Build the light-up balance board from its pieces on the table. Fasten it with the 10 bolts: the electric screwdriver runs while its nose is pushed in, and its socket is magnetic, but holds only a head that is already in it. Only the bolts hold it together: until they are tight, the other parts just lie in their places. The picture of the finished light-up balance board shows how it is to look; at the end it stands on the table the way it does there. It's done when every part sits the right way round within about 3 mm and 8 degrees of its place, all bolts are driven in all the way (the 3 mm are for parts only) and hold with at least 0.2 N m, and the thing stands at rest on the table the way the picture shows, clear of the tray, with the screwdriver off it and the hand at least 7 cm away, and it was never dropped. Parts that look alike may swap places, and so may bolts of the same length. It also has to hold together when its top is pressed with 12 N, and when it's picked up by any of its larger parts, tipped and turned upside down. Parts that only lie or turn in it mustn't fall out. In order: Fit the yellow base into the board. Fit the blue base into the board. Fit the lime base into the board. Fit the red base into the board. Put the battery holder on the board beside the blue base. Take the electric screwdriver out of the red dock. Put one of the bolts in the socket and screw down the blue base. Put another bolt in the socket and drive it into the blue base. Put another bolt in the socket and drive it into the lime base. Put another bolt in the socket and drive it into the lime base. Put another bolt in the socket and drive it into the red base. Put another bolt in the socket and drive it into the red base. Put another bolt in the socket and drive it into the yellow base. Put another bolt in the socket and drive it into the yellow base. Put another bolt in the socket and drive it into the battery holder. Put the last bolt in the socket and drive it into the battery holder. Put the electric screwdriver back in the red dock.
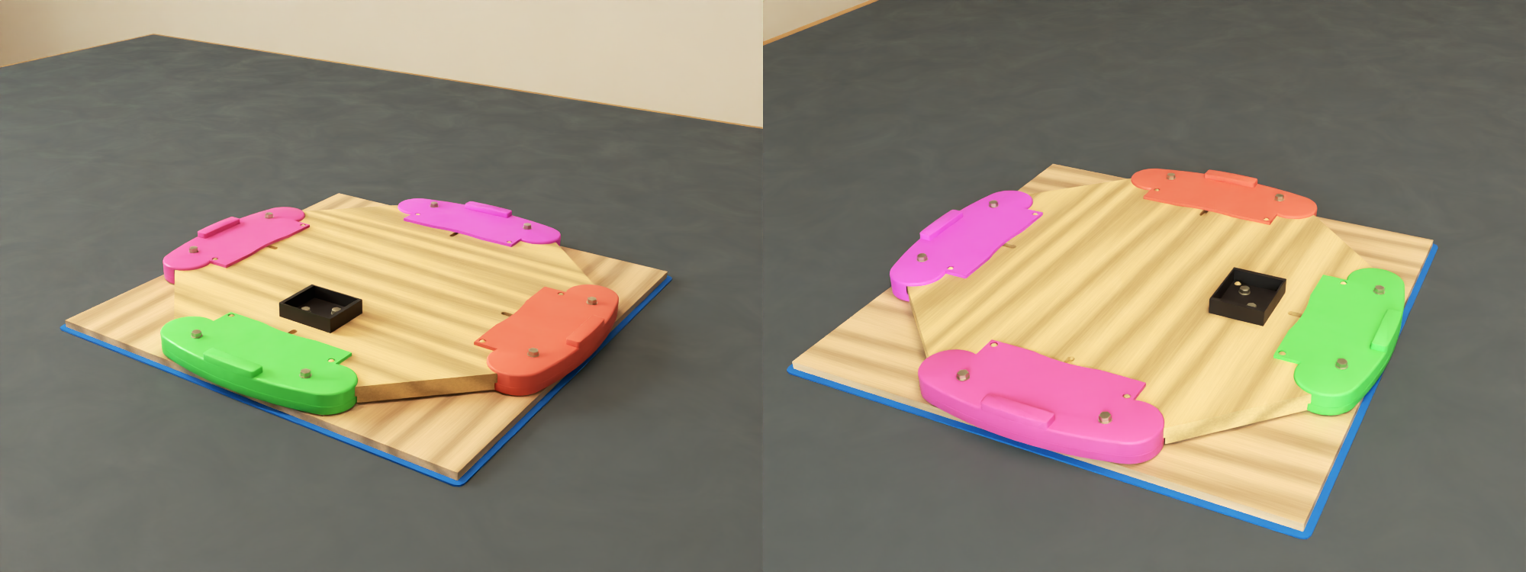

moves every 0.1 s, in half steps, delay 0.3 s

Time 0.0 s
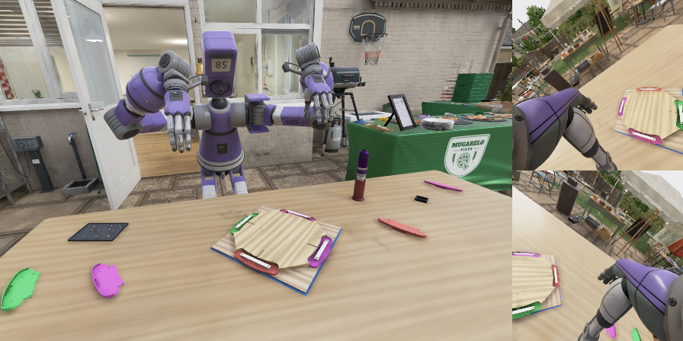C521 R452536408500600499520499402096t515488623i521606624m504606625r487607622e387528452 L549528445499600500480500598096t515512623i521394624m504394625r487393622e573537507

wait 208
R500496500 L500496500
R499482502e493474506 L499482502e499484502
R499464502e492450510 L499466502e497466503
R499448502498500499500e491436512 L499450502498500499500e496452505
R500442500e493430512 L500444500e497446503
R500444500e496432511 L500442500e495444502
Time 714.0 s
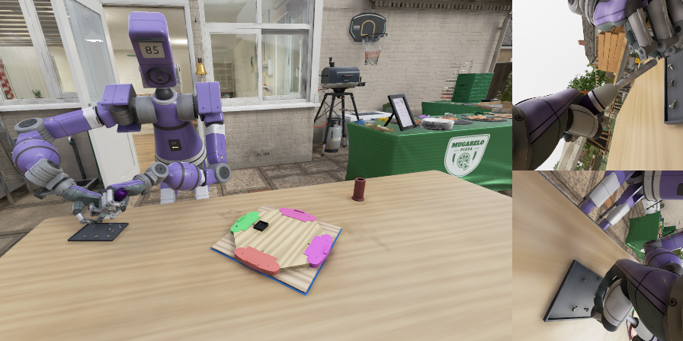C521 R363606415543570442553533578000t518540606i519552608m507544567r490542559e287539474 L393588395511554417570555546000t536437603i520464571m506465570r491469565e455596497

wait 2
R500502500
hold
L500498500i501492486m499490486
R500498500
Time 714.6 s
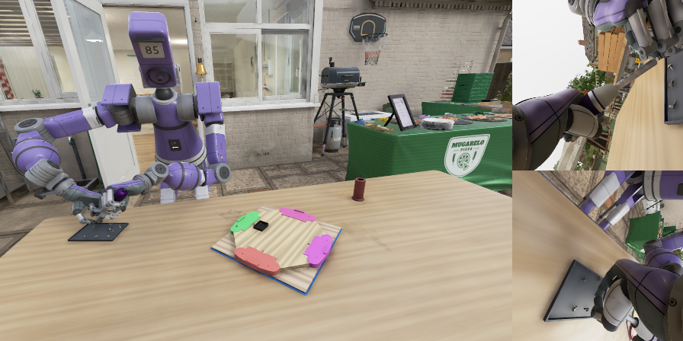C521 R364605415543570442553533578000t518540606i519552608m507544567r490542559e287539474 L393588395511554417570555546000t536437603i520464571m506465570r491469565e455596497

hold
hold
hold
hold
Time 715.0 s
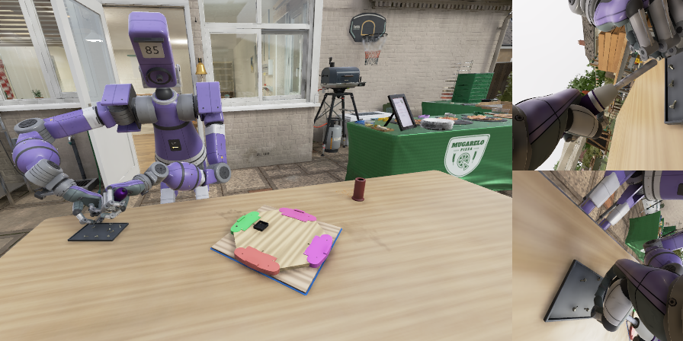C521 R364606415543570442553533578000t518540606i519552608m507544567r490542559e287539474 L393588395511554417570555546000t536437603i520464571m505465570r491469565e455596496

R502502501 Lm500490486
hold
R499500502
Lm501490487
hold
Lr498488489
hold
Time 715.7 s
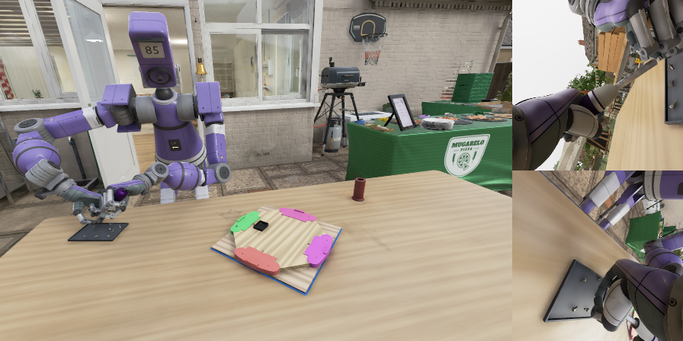C521 R364606415543570442553533578000t518540606i519552608m507544567r490542559e287539474 L393588395511554417570555546000t536437603i520464571m505465570r491469565e455596496

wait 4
Rt499502499
hold
Lm500490486r499487490
Ri501496498
hold
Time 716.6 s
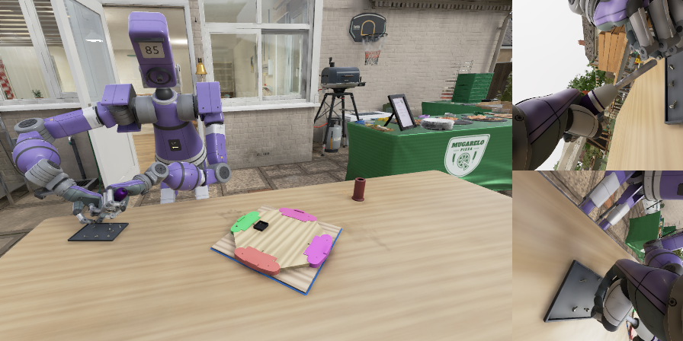C521 R364606416543570442553533578000t517540606i519552608m507544567r490542559e287539474 L393588395511554417570555546000t536437603i520464571m506465570r491469564e455596496

Rt500502499
hold
hold
hold
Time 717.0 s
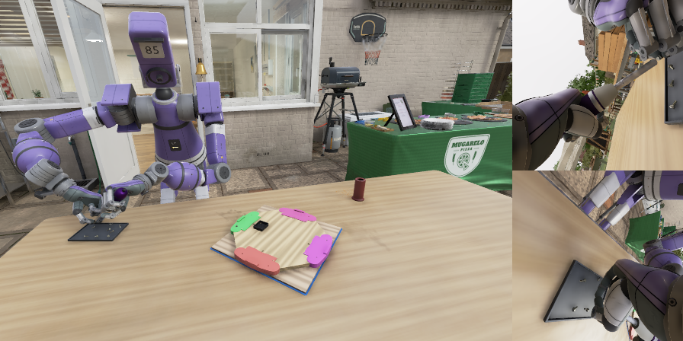C521 R364606416543570442553533578000t517539606i519552608m507544567r490542559e287539474 L393588395511554417570555546000t536437603i520464571m506465570r491469564e455596496

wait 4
Lr499487490
hold
hold
hold
Li502492486
hold
hold
hold
R502498501t501502499
R506496502 Lm499490486
R507494503i500497498
R507494503
R506494500
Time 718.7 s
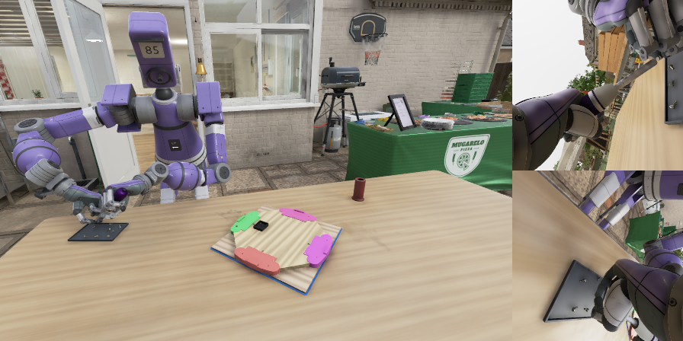C521 R364605416543570442553533578000t517539606i519552608m507544567r490542559e287539474 L393588395511554417570555546000t536437603i520464571m506465570r491469565e455596496

R504494500
R503496499 Lm500490486
R503498499
R503498497
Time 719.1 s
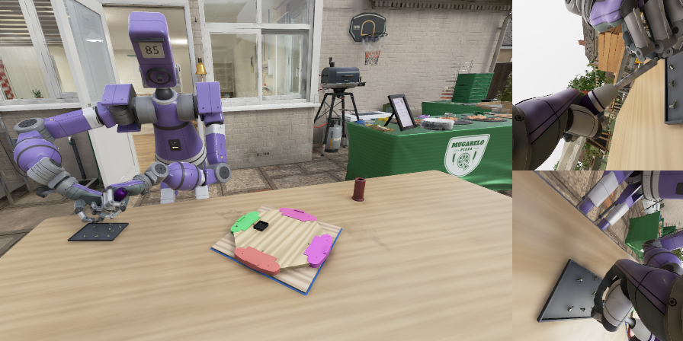C521 R365604416543570442553533578000t517539606i519552608m507544567r490542559e287539474 L393588395511554417570555546000t536437603i520464571m505465570r491469565e455596496

hold
R503498499
Lm501490486
R504498500
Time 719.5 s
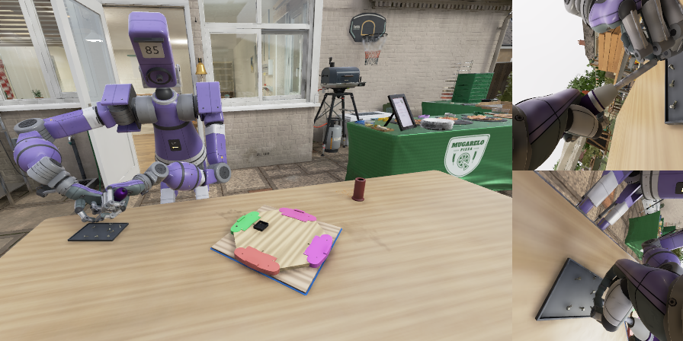C521 R366604416543570442553533578000t518539606i519552608m507544567r490542559e287539474 L393588395511555417570556546000t536437603i520464571m505465570r491469565e455596496

hold
R502496501501500503500
R502496501502502505500t499502499
hold
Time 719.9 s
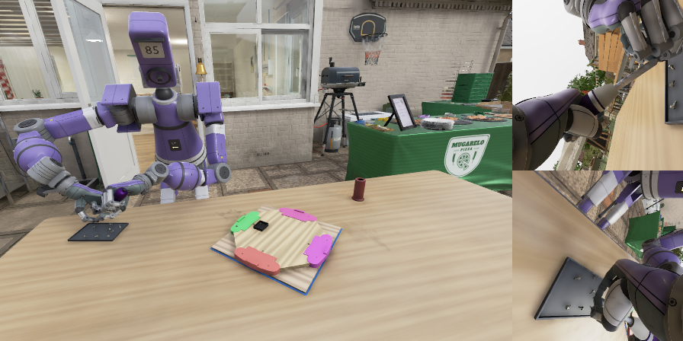C521 R366604415543570442553533578000t518539606i519552608m507544567r490542559e287539473 L393588395511555417569556546000t536437603i520464571m506465570r491469565e456595496

hold
R500502500499502502500 L499500502502498501500i501492485
R500502500492510505500 L503502503511490498500m500490486
R502502501482518508500 L506506507522480493500
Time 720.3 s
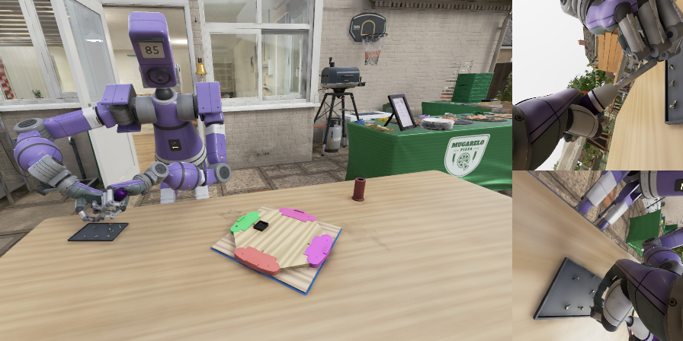C521 R366603415540571443553533578000t518539606i519552608m507544567r490542559e288539473 L393588395511555417570556546000t536437603i520464571m506465570r491469565e456595496

R501502503475524510500 L509504510529476492500e466494483
R503500503473524509500 L508504512529476492500e472490477
R504498501483514504500 L505500508519486494500
R502498501496504500500 L501498503507496498500
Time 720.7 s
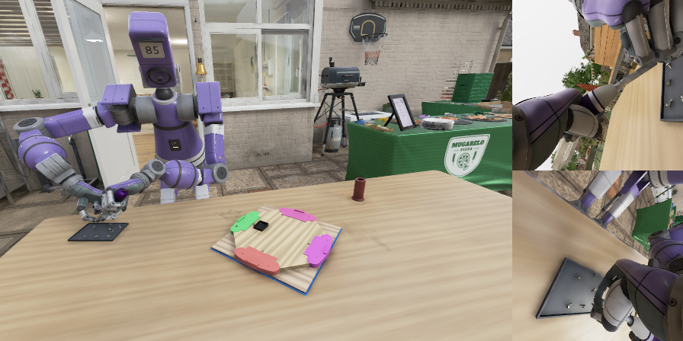C521 R366604415530566431559544568000t518539606i519552608m507544567r490542559e286538475 L395590396522564426566547559000t536437603i520464571m506465570r491469565e451595495

R498500499510490497500e504492491 L494496498490508505500e529498496
R497500497522480493500 L489492494478520509500
R500498496529474490500 L491490490472526511500
R499498497530472488500 L489490489471528510500
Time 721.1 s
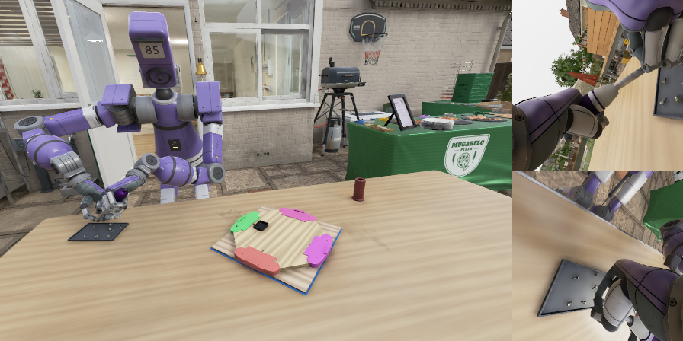C521 R366603415525562426562549561000t518539606i519552608m507544567r490542559e286537476 L396590397527568432563541566000t536437603i520464571m506465570r491469564e449594493

R499498497530472488500 L488488491471528510500
R499500497530472488500 L488490491470528512500
R500500496530472488500 L489490494470528512500
R499498497528474489500 L489490496472526511500
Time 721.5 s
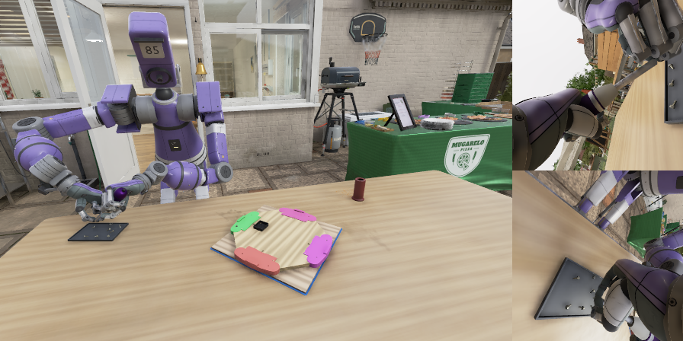C521 R366604416543574448550529582000t517539606i519552608m507544567r490542559e289538471 L393587394507551414571558540000t536437603i520464571m506465570r491469564e459594495

R501498498517482494500 L493492497483516506500r499488489
R500500500504494500500 Lm499490486
R501500503492510505500 L503502503510492497500
R500500504480520507500 L509506505522482493500i502492486
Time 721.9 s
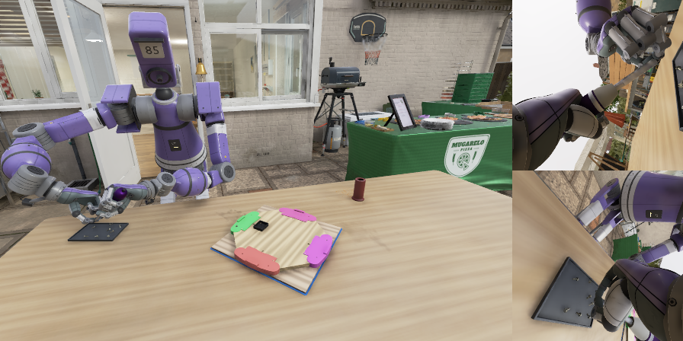C521 R366604416556578470536510593000t517539606i519552608m507544567r490542559e295542464 L390585392490534407571568517000t536437603i520464571m506465570r491469564e460596498

R500500504473524509500 L511508506529476492500
R500500504475524510500 L511508506529476492500
R501498503480518507500 L506506507522480493500
R502498501485512505500t500503499 L504504506515486495500m500489487
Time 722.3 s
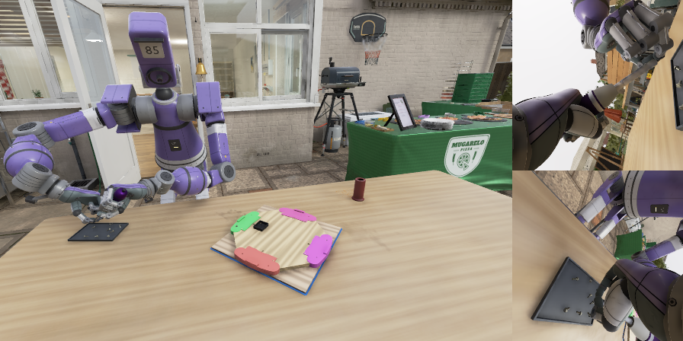C521 R366604416548576456545522586000t517539606i519552608m507544567r490542559e291540469 L392587393500545411571563532000t536437603i520464571m505465570r491469564e461595496

R502498501493506502500 L500502504510494497500r499487490
hold
R497502501i501497498
R495506502 Li501492486
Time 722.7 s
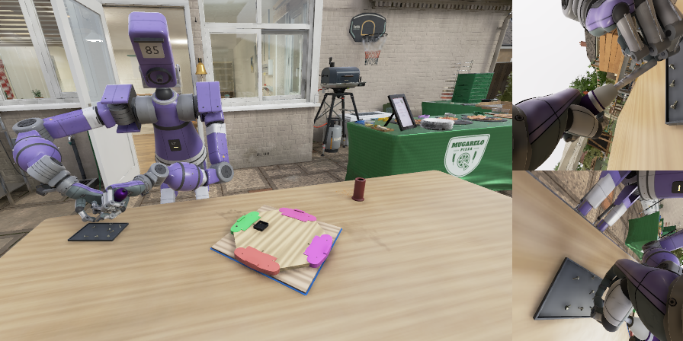C521 R366603416540572443552533579000t518539606i519552607m507544567r490542559e288538472 L393588394511555417569556545000t536437603i520464571m505465570r491469564e459594494

R490510503 Lm501490487
R488512504
R487514506
R487514506
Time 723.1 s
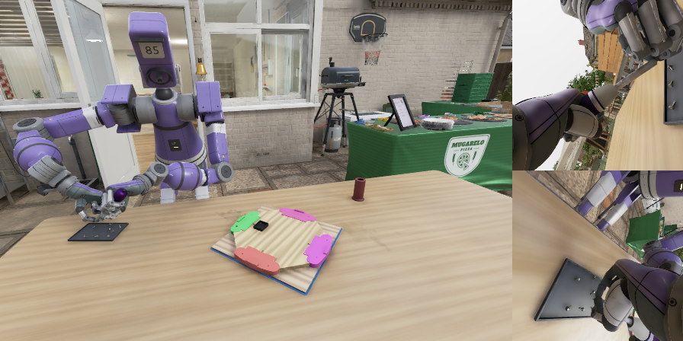C521 R365604416540572443553533579000t517539606i520552608m507544567r490542559e288538473 L393588395511555417570556546000t536437603i520464571m505465570r491469564e458594494

R488512504t501503499i500498500
R500500500
Ri500498499
hold
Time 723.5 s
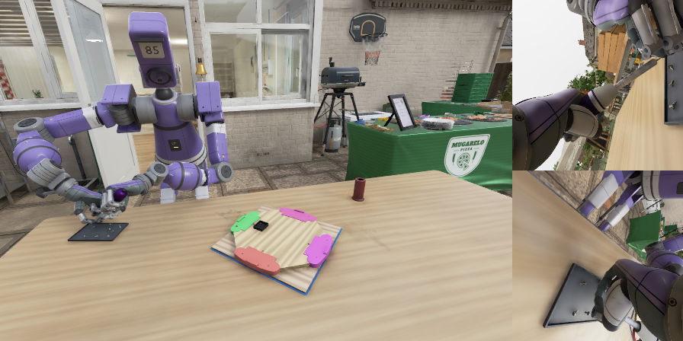C521 R363607417540572443553533579000t517540606i520551607m507544567r490542559e287538474 L393588394511555417570556546000t536437603i520464571m506465570r491469564e458594494

Rt501503499
Ri500497499
Lm500490487
Lr498488490
Rt501504498
hold
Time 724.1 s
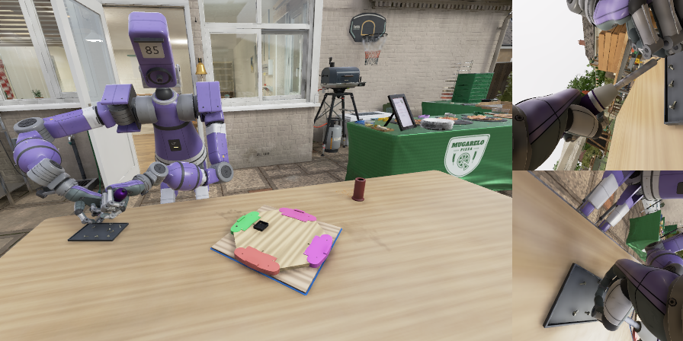C521 R363606417540572443553533579000t517540607i519550608m507544567r490542559e287538474 L393588394511555417569556546000t536437603i520464571m506465570r491469564e458594494

hold
Li502492486
R495506502
R490510503
hold
R497502501
hold
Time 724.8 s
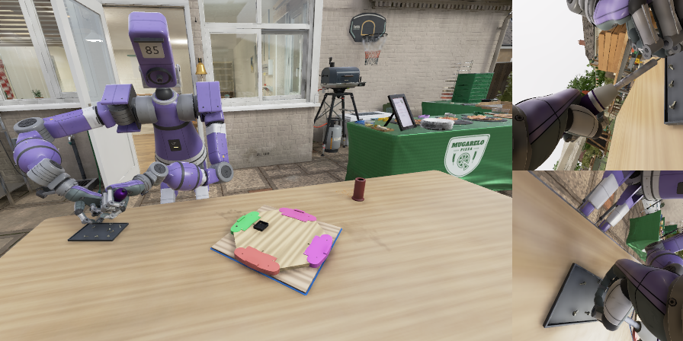C521 R363607417540572443553533579000t517540607i519551608m507544567r490542559e287538474 L393588394511555417569556546000t536437603i520464571m506465570r491469564e459594494

Lr499487490
hold
hold
Lm499490486
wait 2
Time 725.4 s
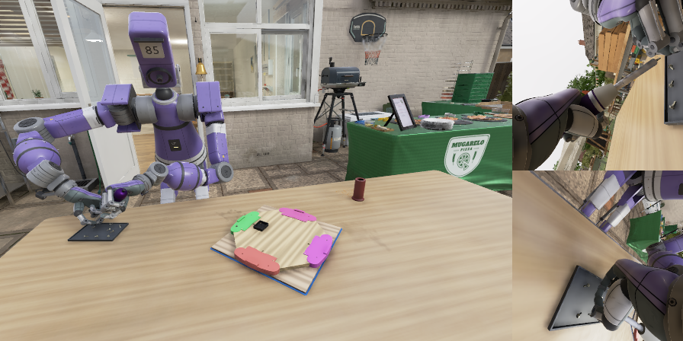C521 R362608417540572443553533579000t517540607i519551608m507544567r490542559e287538475 L393588394511555417569556546000t536437603i520464571m505465570r491469564e458594494

hold
Li501492486
Lm500490487
hold
hold
hold
hold
Lm501490486
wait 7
Li502492486
hold
hold
hold
hold
hold
Lm500490487
hold
hold
hold
hold
hold
L502496501
L509490499
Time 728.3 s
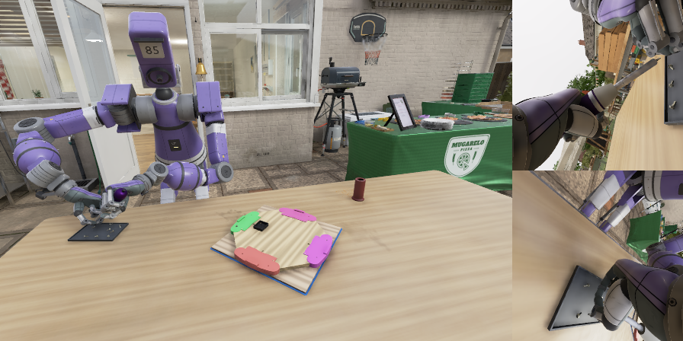C521 R362608417540572443553533579000t517540607i519551608m507544567r490542559e287538475 L393588394511555417569556546000t536437603i520464571m506465570r491469564e458594494

L521482495
L536476494501500498500
L553472496501498496500
L570474503503496493500
L584476510504494489500m499490487
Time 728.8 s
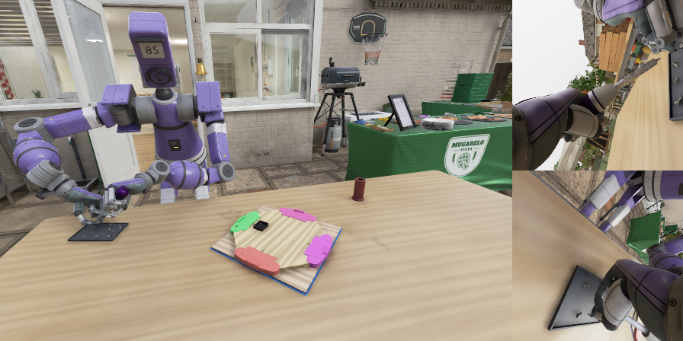C521 R362608417540572443553533579000t517540607i519551608m507544567r490542559e287538475 L397585394511554417570555545000t536437603i520464571m506465570r491469564e462593493

L598482518503494486500
L603482522504494484500
L604482524504492484500e590466523
L603480522504492484500i501492487
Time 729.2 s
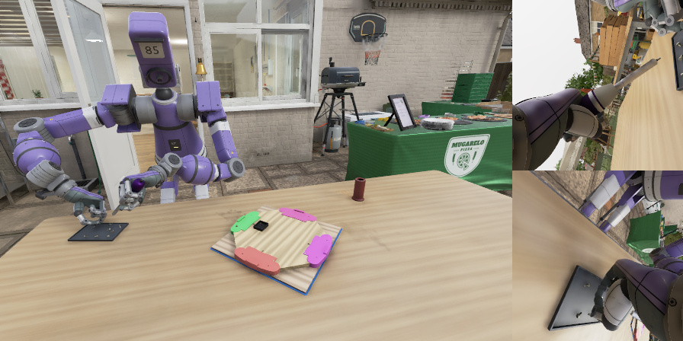C521 R362608417540572443553533579000t517540607i519551608m507544567r490542559e287538475 L414580396518554418572550548000t536437603i520464571m505465570r491469564e476589494

L604482520504492484500m500490487
L602482519502492484500
L606480520501492481500
L602480519500494478500
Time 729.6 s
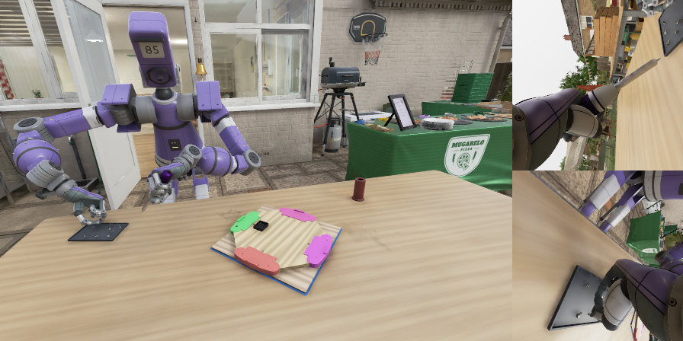C521 R362608417540572443553533579000t517540607i519551608m507544567r490542559e287538475 L433577400527553420575541552000t536437603i520464571m505465570r491469564e490584498

L599480520496496475500
L593484520493498472500i501492486m501490487
L599484520490496469500e560438557
L601486521491496467500
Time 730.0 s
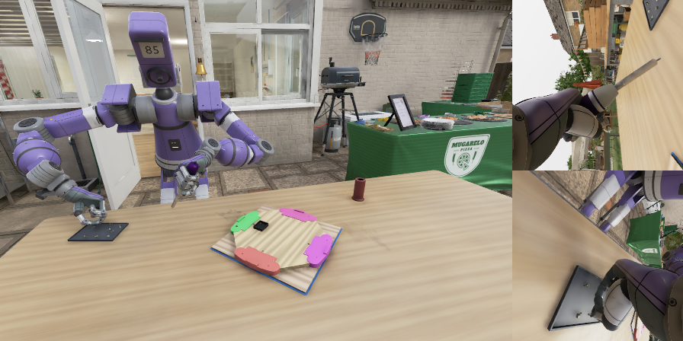C521 R362608417540572443553533579000t517540607i519551608m507544567r490542559e287538475 L457573405539546420578529555000t535437602i520464571m505465570r491469564e508572508

L605482522491498467500
L602482523491498467500
L604482524489496466500
L599486522490498469500
